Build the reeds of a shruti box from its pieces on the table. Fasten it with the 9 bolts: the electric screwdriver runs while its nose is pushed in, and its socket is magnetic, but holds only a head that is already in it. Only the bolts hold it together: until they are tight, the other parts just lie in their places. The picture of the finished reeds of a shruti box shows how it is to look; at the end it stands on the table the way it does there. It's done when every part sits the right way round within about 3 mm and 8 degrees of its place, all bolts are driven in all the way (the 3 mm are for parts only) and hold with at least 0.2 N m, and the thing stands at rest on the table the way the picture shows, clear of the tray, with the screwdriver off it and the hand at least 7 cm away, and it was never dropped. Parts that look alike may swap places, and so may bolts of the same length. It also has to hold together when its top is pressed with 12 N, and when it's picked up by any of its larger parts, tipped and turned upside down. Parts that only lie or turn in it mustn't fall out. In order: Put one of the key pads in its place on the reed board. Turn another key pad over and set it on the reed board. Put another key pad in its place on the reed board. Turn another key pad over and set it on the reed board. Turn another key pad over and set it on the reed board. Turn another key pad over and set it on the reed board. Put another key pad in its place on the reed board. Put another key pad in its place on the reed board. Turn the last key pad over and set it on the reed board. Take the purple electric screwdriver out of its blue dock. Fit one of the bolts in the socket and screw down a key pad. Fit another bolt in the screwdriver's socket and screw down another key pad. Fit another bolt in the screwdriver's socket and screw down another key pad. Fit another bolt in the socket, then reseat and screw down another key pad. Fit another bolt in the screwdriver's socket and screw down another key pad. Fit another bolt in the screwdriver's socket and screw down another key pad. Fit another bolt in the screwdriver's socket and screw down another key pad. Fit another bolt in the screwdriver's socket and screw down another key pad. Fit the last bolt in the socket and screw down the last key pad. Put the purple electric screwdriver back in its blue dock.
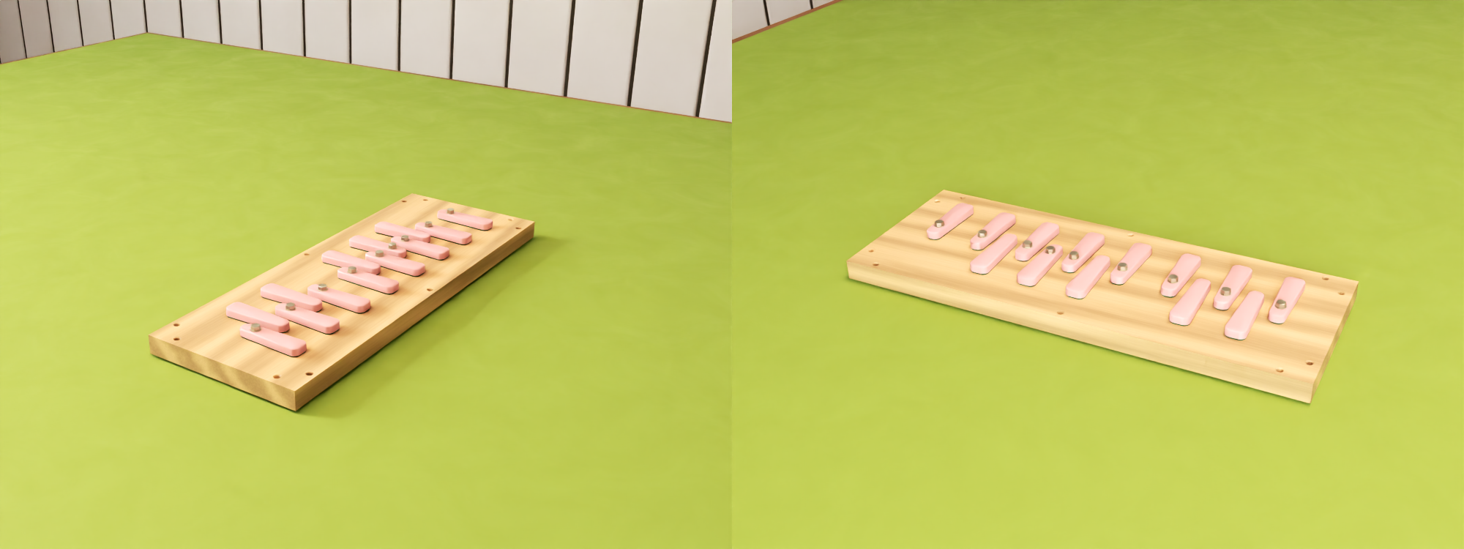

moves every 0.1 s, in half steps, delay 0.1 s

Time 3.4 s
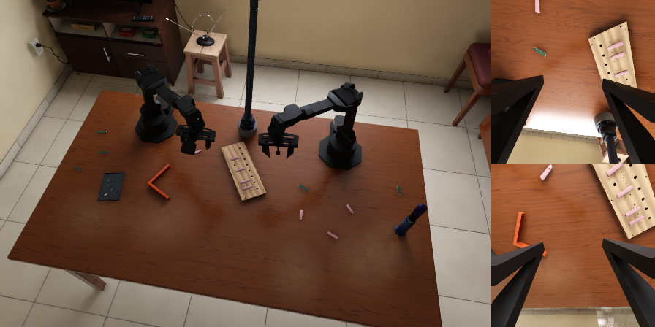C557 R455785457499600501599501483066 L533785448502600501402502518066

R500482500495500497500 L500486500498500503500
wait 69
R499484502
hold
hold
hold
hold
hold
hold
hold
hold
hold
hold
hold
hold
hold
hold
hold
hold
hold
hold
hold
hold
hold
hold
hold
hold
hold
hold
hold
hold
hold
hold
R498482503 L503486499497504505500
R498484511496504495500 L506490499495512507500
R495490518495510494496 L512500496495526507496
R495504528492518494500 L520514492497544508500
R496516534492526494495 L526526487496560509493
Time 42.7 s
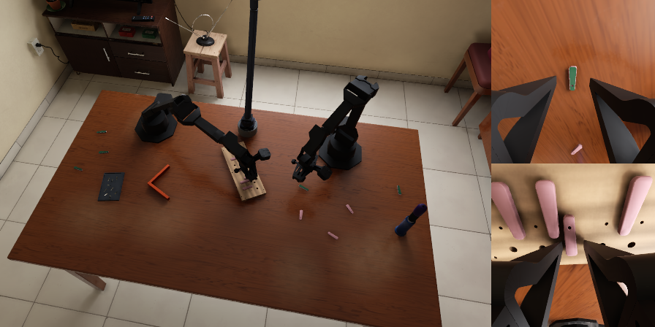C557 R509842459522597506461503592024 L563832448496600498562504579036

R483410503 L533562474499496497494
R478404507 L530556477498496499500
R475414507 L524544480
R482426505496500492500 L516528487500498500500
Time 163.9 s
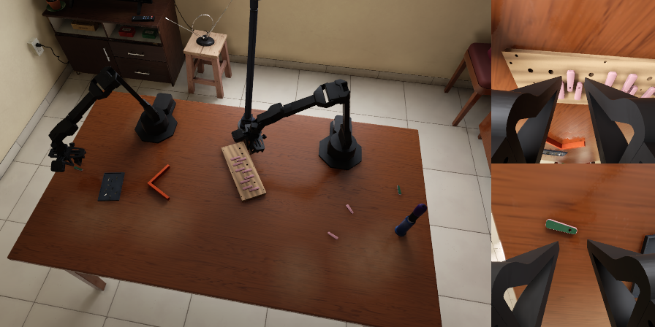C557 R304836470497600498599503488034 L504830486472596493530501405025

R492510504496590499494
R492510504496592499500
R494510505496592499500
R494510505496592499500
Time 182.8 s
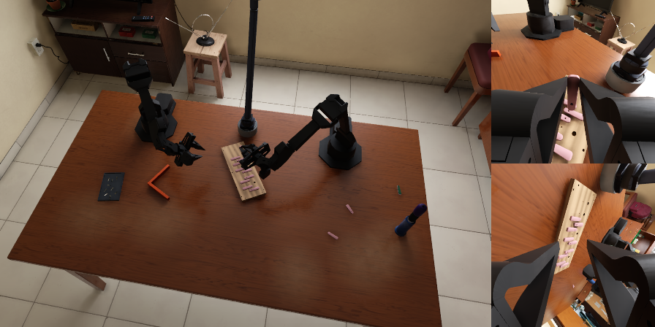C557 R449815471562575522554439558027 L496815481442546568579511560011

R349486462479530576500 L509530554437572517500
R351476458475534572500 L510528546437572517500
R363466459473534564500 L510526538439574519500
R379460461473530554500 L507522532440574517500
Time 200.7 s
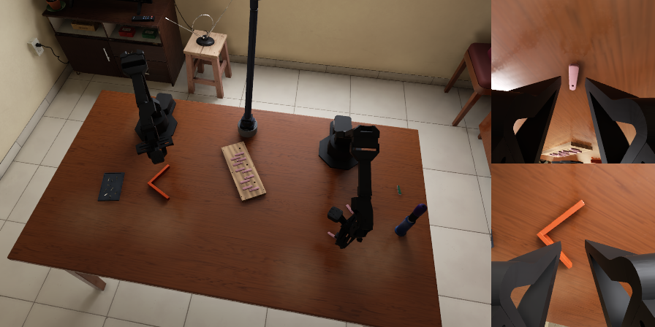C557 R408812462501600495593501537027 L596841384470593521436497424027

L498494489504500522500
L498490489
hold
L501486488497500505500
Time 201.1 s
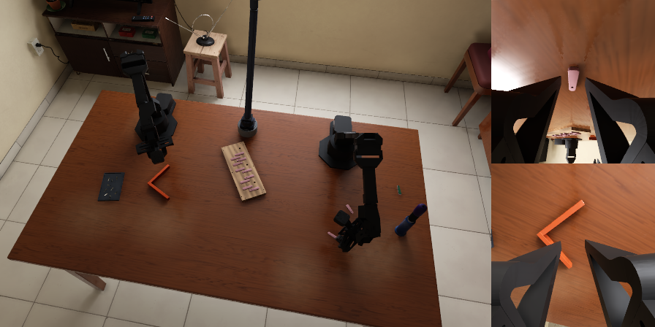C557 R408812462501600495593501537027 L596843385460588526436494423027

hold
hold
hold
hold
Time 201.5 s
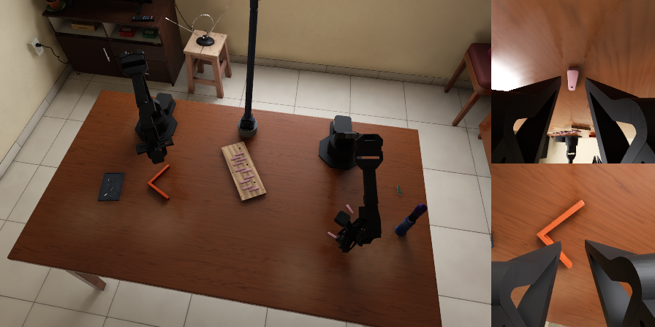C557 R408812462501600495593501537027 L595843384459587527436494423027

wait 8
L501490491
L501494491
L499502494
L498508496
L496510499
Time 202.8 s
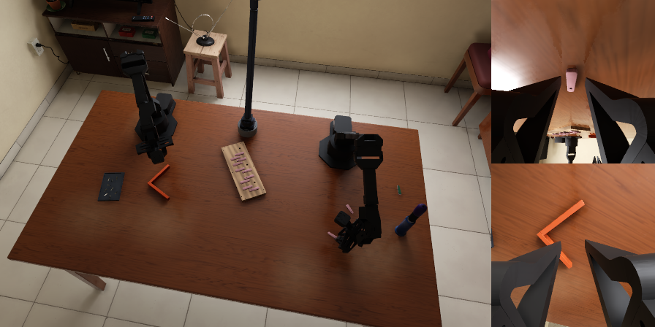C557 R408812462501600495593501537027 L595844384459588526436493423027

L496508499497500501500
hold
hold
hold
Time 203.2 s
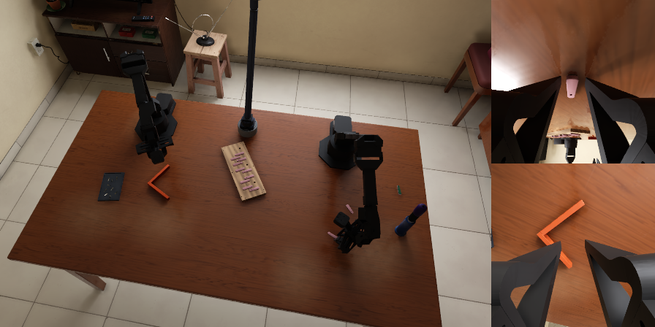C557 R408812462501600495593501537027 L595846384459588526437493423027

hold
hold
L496492499497502501473
hold
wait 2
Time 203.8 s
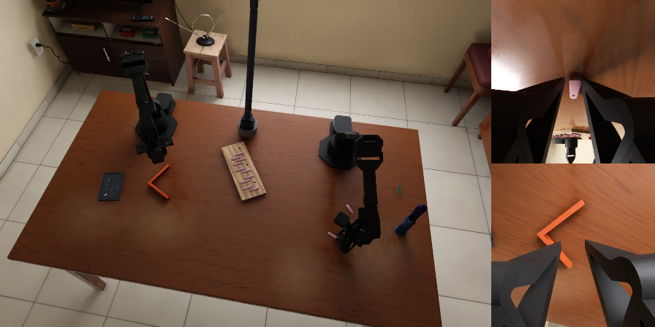C557 R408812462501600495593501537027 L596846385459587527437494423012

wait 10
L490488490
L494468488
L497442486491500499500
L496406488490502500500
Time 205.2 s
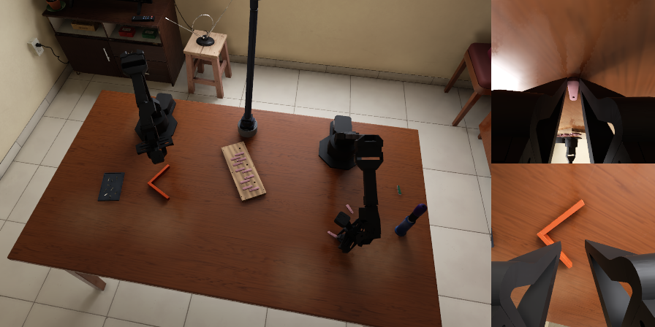C557 R408812462501600495593501537027 L596846386459587528436495423012

L494370488487506501500
L471368492476526503500
L446392501466550503500
L421430509458572505500
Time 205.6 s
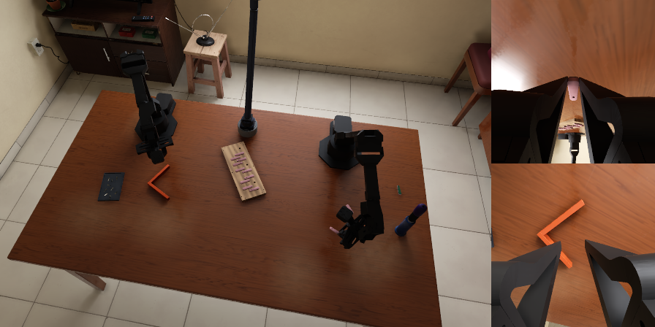C557 R408812462501600495593501537027 L594833386461588527429490430012

L408456514455584505500
L407472519455586505500
L415480522456586504500
L416478523456584504500
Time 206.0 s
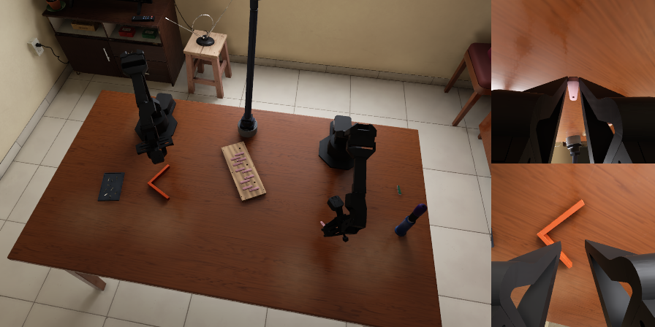C557 R408812462501600495593501537027 L580831389470592524406477474012

L417478525458586505500
L416476527459586506500
L419476529459586506500
L421476530461586507500
